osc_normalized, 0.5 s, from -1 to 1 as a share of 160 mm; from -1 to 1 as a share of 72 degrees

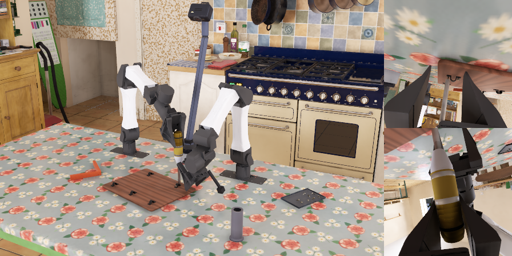R 281 113 950, 42 75 -51, -87 50 2, 36. L 287 178 784, -21 -64 -74, 96 -28 -3, 55. Camera 1764 1012 1600, -83 -47 -32, -49 87 -1

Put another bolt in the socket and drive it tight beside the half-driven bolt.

[0.005, 0.009, -0.015, 0.000, 0.000, 0.000, 0.30, 0.000, 0.000, 0.000, 0.000, 0.000, 0.000, -0.48]
